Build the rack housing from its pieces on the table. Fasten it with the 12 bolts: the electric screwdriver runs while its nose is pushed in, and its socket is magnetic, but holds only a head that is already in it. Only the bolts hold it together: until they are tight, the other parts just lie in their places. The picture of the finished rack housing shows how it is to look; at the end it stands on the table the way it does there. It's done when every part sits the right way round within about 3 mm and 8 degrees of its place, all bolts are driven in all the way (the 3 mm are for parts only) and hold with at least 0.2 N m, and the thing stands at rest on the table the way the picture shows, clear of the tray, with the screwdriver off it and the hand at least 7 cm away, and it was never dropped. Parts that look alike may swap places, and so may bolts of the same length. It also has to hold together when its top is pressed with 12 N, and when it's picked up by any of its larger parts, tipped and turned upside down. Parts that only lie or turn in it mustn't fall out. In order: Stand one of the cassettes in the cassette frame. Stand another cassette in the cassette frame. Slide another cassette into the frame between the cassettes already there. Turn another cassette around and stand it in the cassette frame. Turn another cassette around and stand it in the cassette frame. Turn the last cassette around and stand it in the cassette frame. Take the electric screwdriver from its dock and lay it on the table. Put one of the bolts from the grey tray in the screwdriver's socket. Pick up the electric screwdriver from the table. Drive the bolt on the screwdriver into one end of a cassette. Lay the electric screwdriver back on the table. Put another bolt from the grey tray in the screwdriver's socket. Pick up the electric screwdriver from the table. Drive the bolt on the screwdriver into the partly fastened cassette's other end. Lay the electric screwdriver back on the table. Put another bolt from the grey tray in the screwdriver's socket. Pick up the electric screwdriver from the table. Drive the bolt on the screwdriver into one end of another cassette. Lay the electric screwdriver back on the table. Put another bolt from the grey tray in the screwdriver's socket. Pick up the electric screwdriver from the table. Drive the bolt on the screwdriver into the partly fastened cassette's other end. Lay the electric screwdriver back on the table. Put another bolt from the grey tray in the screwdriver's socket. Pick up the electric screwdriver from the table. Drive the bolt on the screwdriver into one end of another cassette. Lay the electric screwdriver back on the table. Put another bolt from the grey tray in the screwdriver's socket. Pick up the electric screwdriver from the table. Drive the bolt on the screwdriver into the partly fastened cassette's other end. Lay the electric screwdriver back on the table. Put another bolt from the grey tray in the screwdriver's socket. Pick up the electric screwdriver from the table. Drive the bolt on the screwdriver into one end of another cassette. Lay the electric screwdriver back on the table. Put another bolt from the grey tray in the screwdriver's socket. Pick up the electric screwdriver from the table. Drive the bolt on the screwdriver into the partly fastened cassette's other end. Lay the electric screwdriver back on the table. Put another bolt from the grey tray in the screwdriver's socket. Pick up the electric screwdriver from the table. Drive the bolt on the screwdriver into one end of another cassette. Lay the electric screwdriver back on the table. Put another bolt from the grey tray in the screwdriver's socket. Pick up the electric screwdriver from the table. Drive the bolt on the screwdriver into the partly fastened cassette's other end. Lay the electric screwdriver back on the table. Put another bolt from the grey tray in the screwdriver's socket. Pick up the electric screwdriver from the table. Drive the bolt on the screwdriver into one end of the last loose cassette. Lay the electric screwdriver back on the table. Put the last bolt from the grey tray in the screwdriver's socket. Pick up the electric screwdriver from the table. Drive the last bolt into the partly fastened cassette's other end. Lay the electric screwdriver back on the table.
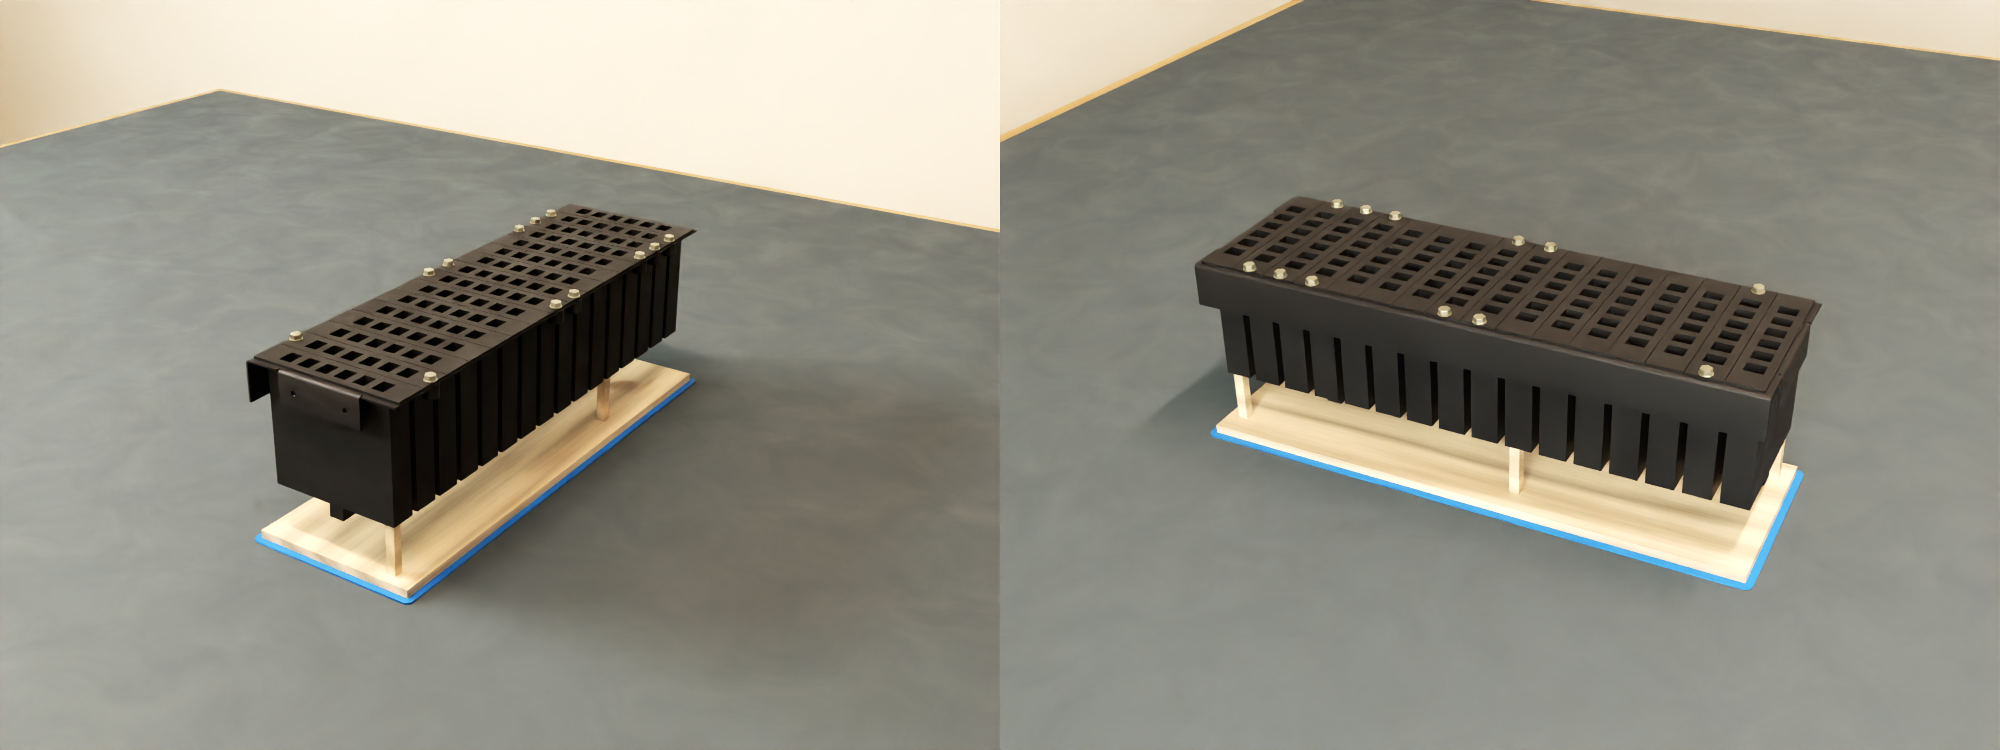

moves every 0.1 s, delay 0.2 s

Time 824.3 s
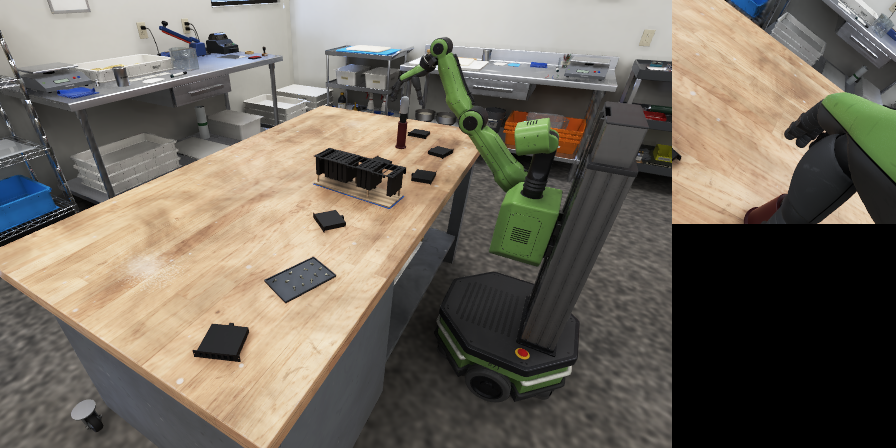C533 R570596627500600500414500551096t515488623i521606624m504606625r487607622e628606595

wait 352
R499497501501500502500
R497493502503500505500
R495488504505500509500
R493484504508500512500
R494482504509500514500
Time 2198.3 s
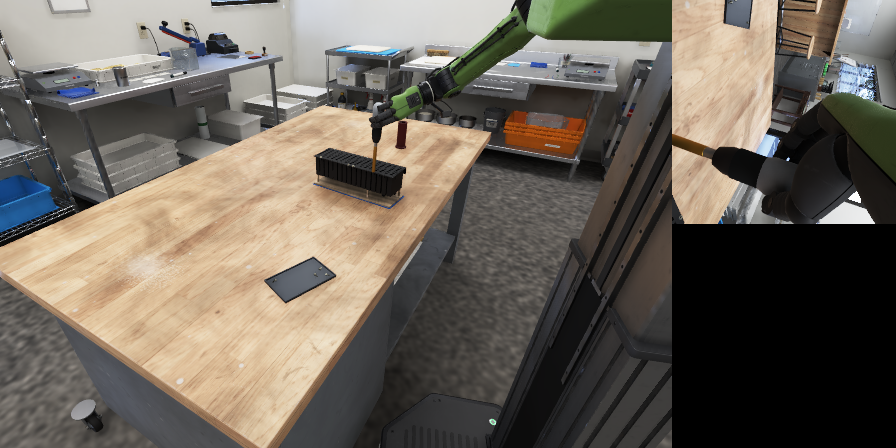C533 R530583522424546547448503414025t517525625i523567625m506563625r490543556e611509481

R501493497499497500500i497480493
R501492499499497499500t500532487i497477493
R500491500499496499500t499532487
R499490500499495500500t498532487i499477492m500488494
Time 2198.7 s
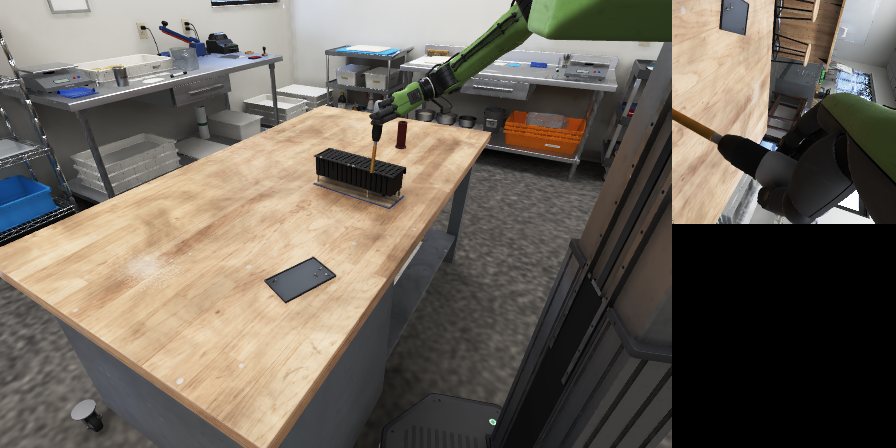C533 R530581521423546544452502412023t522529623i523570626m505563625r490543556e611507482

R500492500500496500500
Rt498532487
Rm500489495
Rt498533486i497479493
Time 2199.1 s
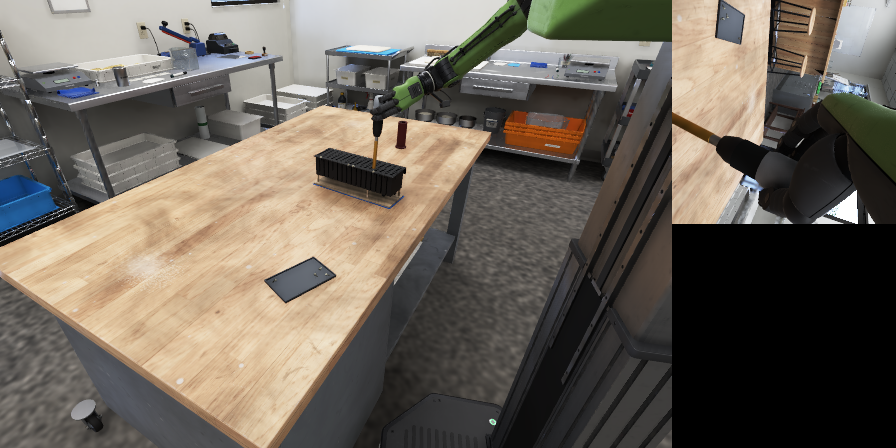C533 R529577521420547539457502410023t521528624i524569625m506563625r490543556e610503484

hold
hold
hold
Rt498533486
hold
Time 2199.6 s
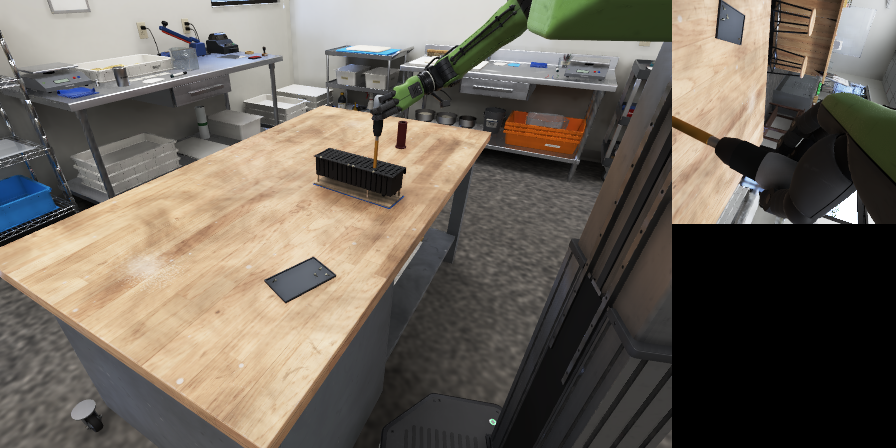C533 R529577521420547539457502410024t520527624i524568625m506563625r490543556e610503484

Rt498533486
Rt498533486
hold
hold
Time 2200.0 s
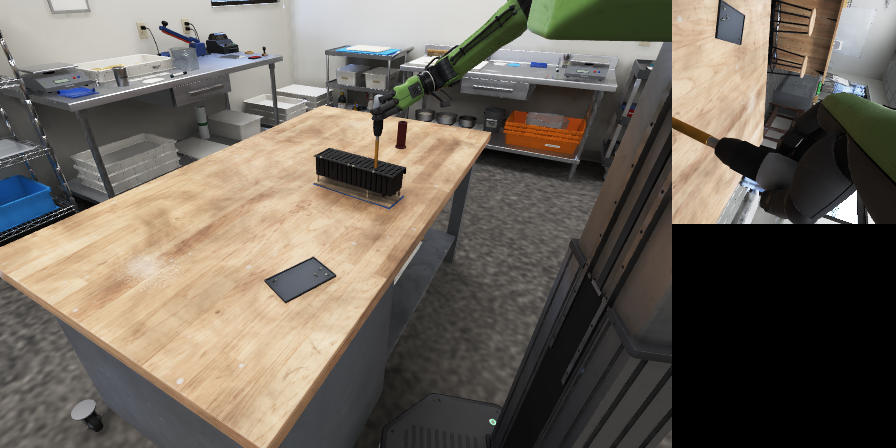C533 R529577521420547539457502410024t519527624i524568625m506563625r490543556e610503484

Rt498534486
hold
Rt497534486
Ri497480494
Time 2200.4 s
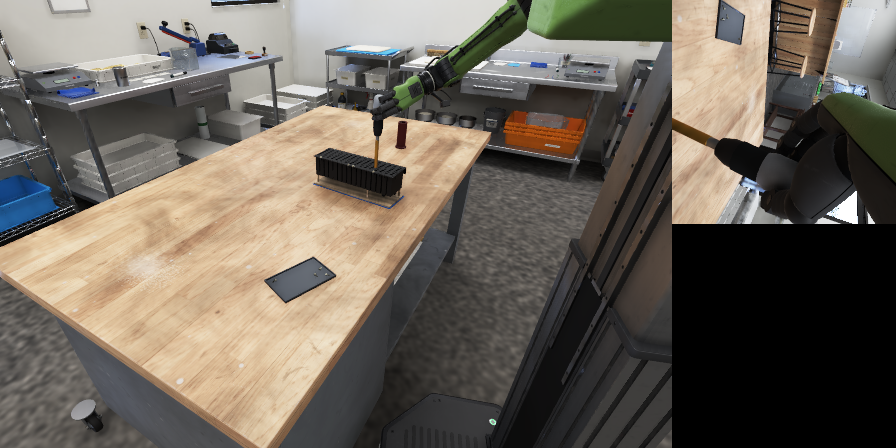C533 R529577521420547539457502410024t518527624i524568625m506563625r490543556e610503484

hold
hold
hold
hold
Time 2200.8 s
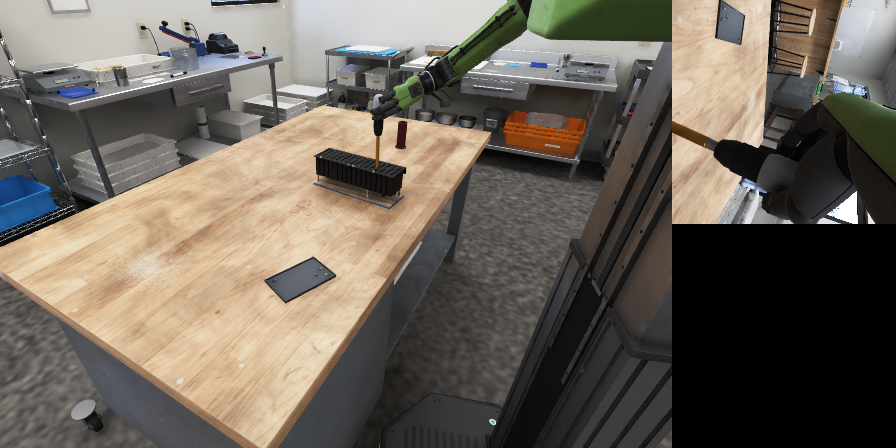C533 R529577521420547539457502410024t517527624i524568625m506563625r490543556e610503484

hold
hold
Rt498534486
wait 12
Rt498534486
hold
hold
hold
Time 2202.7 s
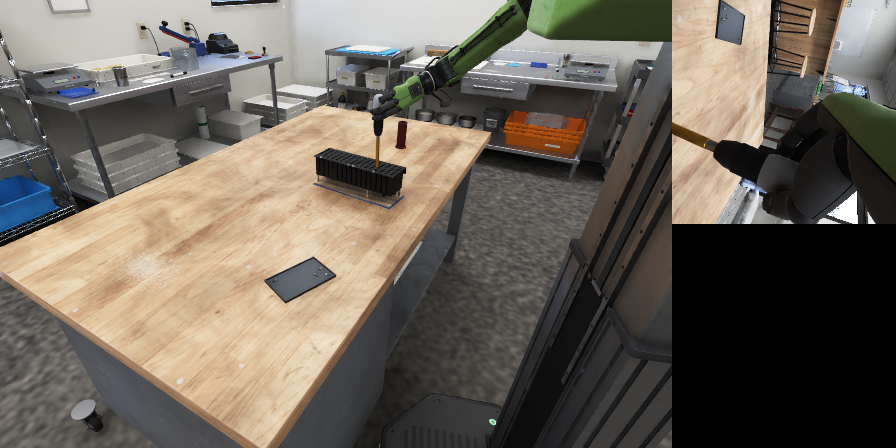C533 R529577521420547539457502410024t516527624i524567625m506563625r490543556e610503484

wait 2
R500497500499499500500t497530488i498483494m500491496
R500492501498498500500t496527490i498485495m500493497
R501491503494499499500t496525492i498486496m500494498
R502496506489505496500t497524492i498488497m500495498r500500499
R503501509485511494500t498523493i498489497
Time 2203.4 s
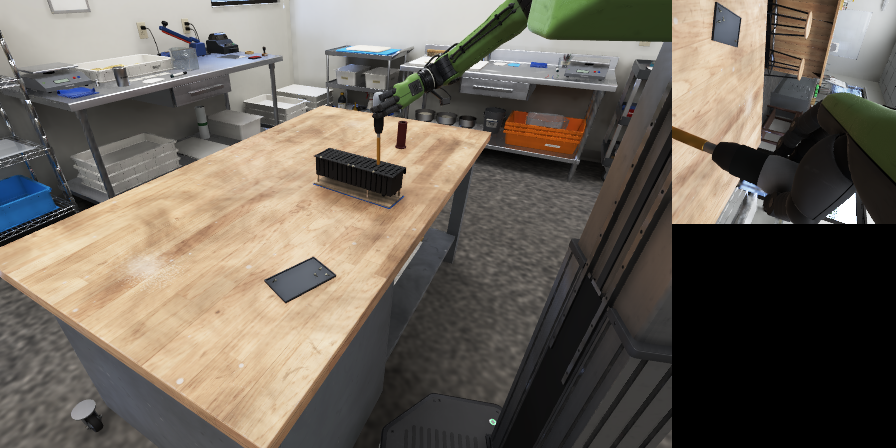C533 R530575522420548536458499409024t514526624i524567625m506563625r490543556e609502485

R504504509483513493500m500495498
R504504508482514493500t499522493i498490497
R503503508483514494500m500496498
R503502508484513495500
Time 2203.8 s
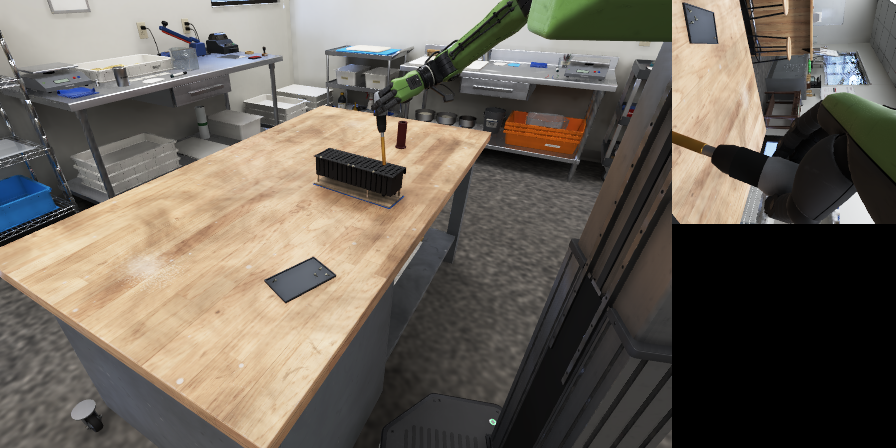C533 R531577525430563535444484419025t514525624i524566625m507563625r490544556e609501485

R502502507486512496500t499521494m500496499
R502501505488510497500
R502500504492507497500t500521494
R501500502495504498500
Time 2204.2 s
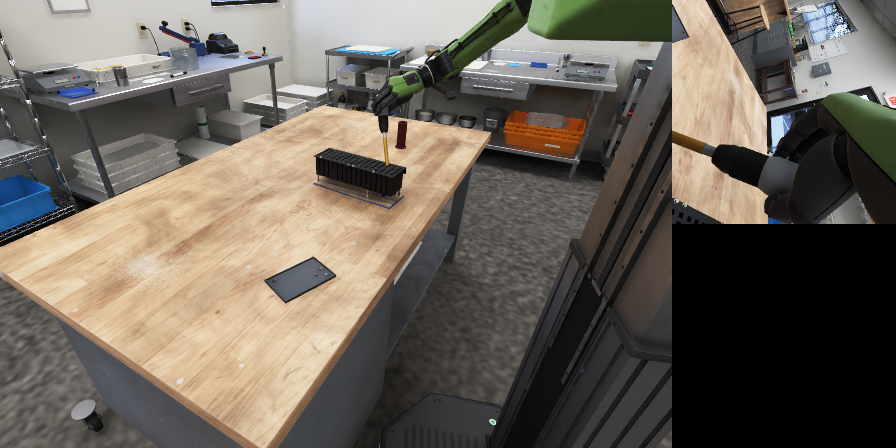C533 R533578528441575531429471436025t514525624i524566625m507564625r490544556e608502486

hold
hold
R500499500
Rt501521494i499491498
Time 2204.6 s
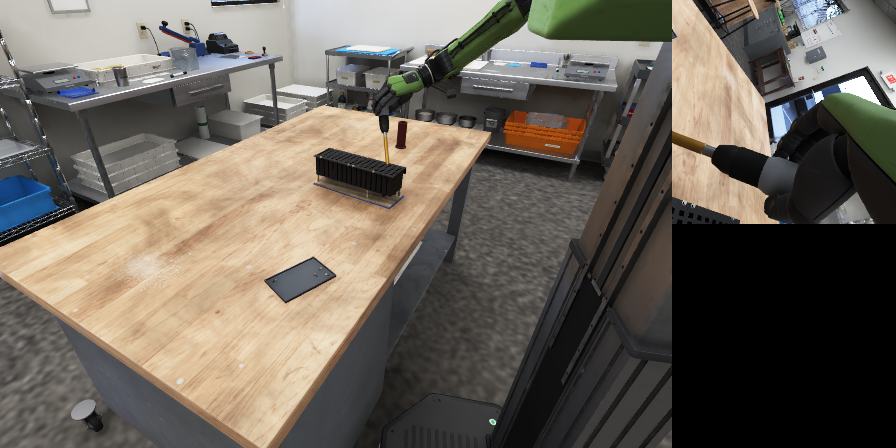C533 R533579529445578529425469442025t514525624i524566625m507563625r490544556e608502486

hold
R498499498 B500500506
R492497495500499500500t501522493 B500500517
R483495489500498500500 B500500532
R476493483501497500500 B500500544
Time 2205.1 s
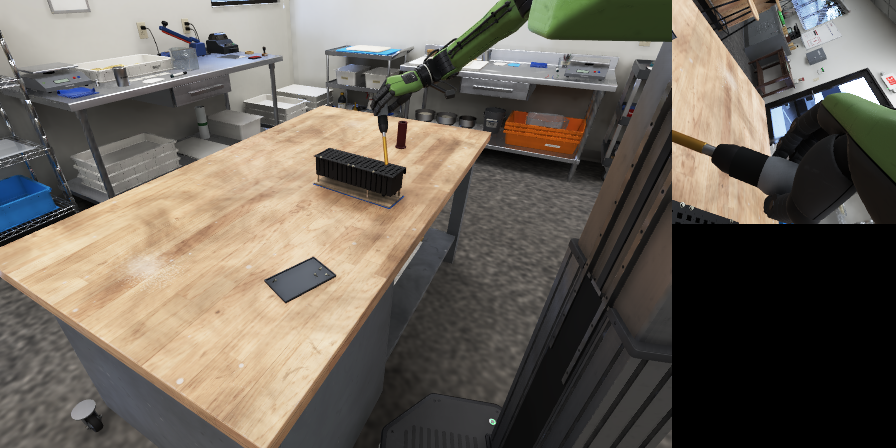C533 R531579528444578529426469441025t514525624i524566625m507563625r490544556e607502486

R474492480501496500500t501521494 B500500555
R478491480501496500500i498490497 B500500563
R484492482501497500500 B500500570
R489494485501498501500t501521494 B500500574
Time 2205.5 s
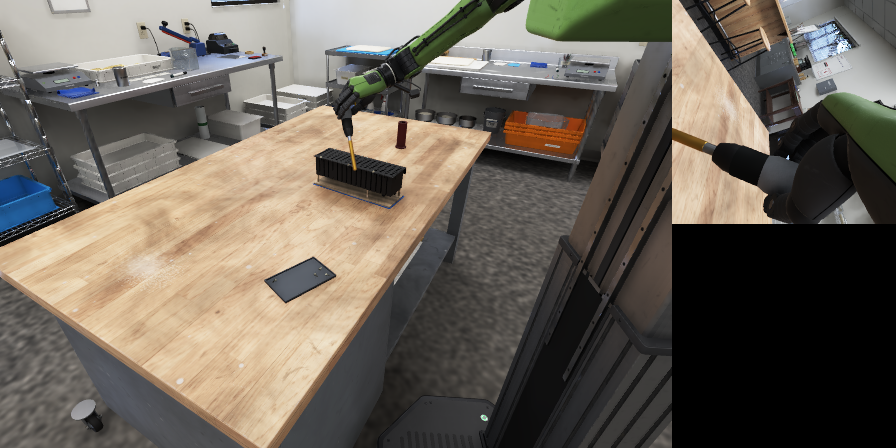C533 R500576511440577519438469428025t515525624i524567625m507564626r490544556e591500488

R492495488500498501500 B500500576
R495496492 B500500575
R499498497 B500500572
R502500503 B500500566
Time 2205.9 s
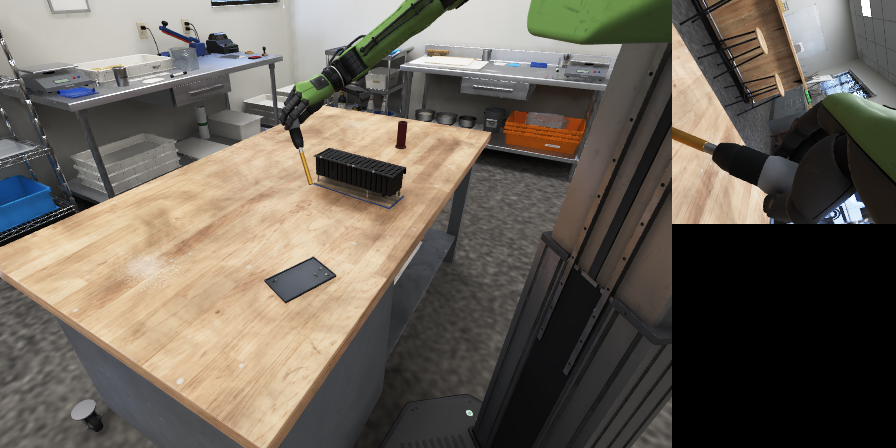C533 R467574481436577504459470414025t515525624i523567625m507564626r490544556e563498486

R504502508500501500500 B500500558
R506504514500502500500 B500500548
R507505519499502499500m499496498 B500500536
R508506524499503499500 B500500523
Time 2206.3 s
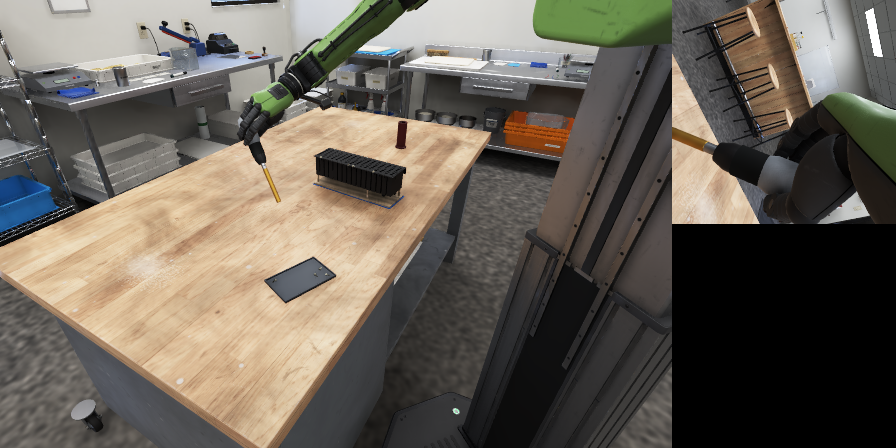C533 R448574457437577492475470408025t515525624i523567625m507564626r490544556e540498479

R510507528499503499500 B500500511
R511507529499503499500t501521494
R510505524499503499500
R506503515
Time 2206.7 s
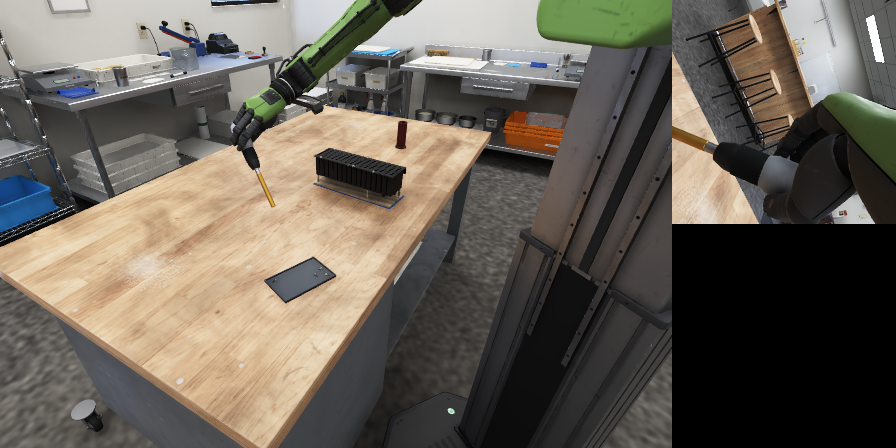C533 R446577460438578490476469408025t515526624i523567625m506564625r490544555e533500474

R503501507500501500500
hold
R500500500
hold
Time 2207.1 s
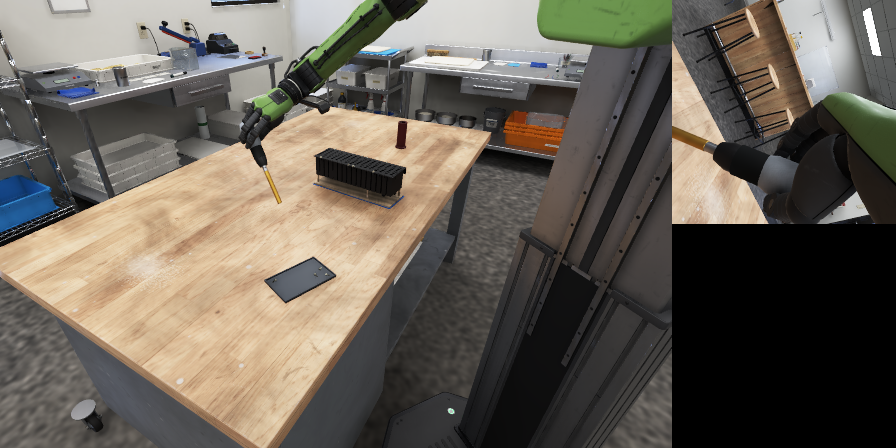C533 R448579466438578491473468409025t515526624i523567625m506564625r490544555e534502474

hold
hold
hold
hold
hold
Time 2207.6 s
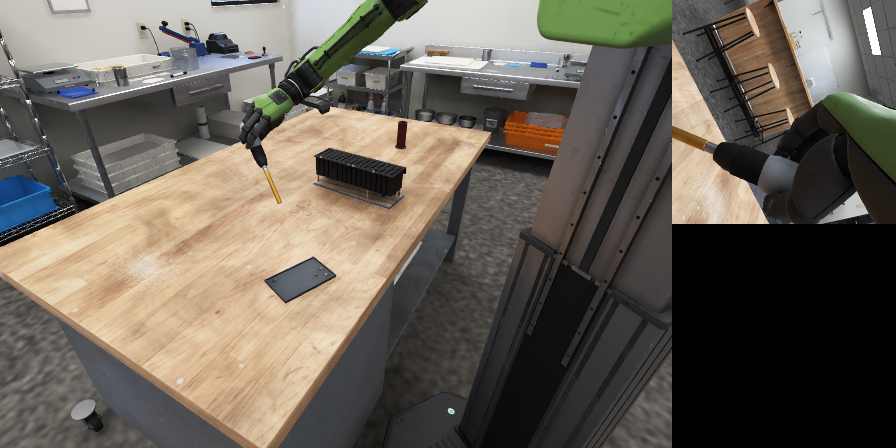C533 R448579466438578491473468409025t515526624i523567625m506564625r490544555e534502474

R501499500
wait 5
R500503499
R500511499e500512500
R500519500e500521500
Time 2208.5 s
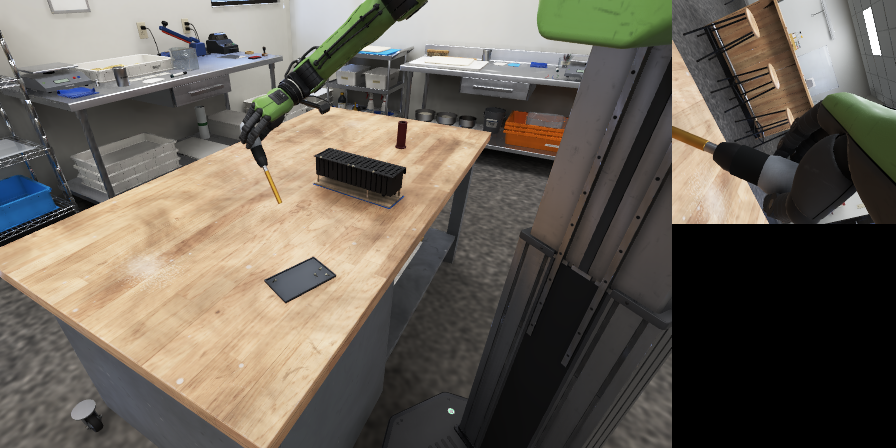C533 R449579466438578491473468409025t515526624i523567625m506564625r490544555e534502474

R500525500e500526500
R499527500e500529500
R499526500e499528500
R499523500e498525501
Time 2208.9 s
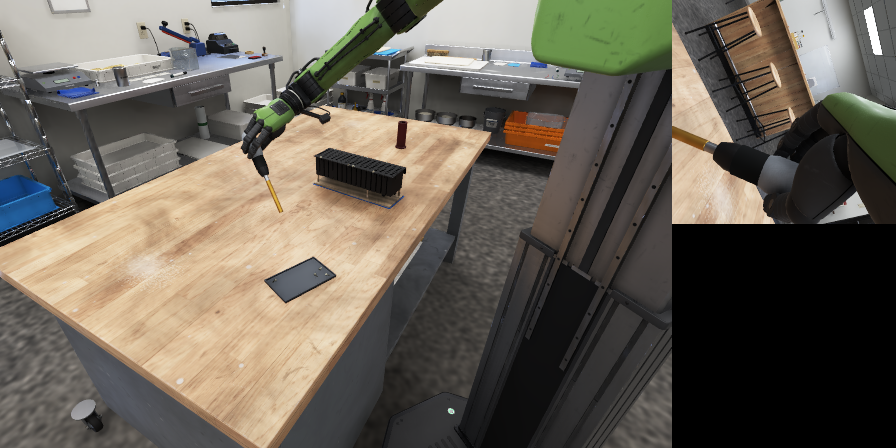C533 R449586466438578492473468409025t515526624i523567625m506564625r490544555e534510474

R499517500e498519501
R499508500
Ri499489497
Rt502521494
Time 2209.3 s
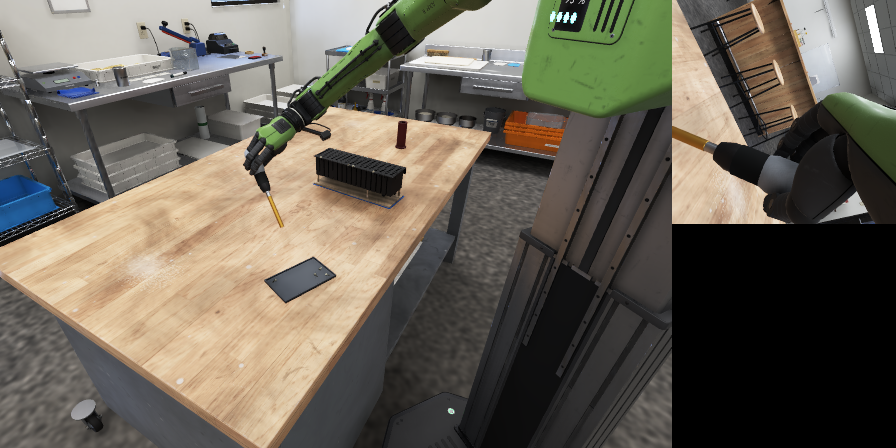C533 R449596466437578492473468409025t515526624i523567625m506564625r490544555e534520474

hold
hold
Rt501521494
hold
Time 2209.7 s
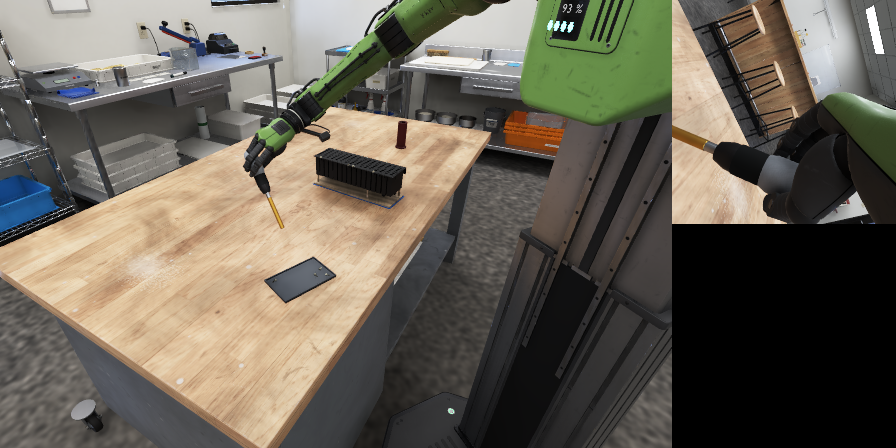C533 R448597466438578491473468409025t515526624i524567625m506564625r490544555e534520474

hold
R501501500499502499500
R501506502497506496500m500496499
R501511504495511494500
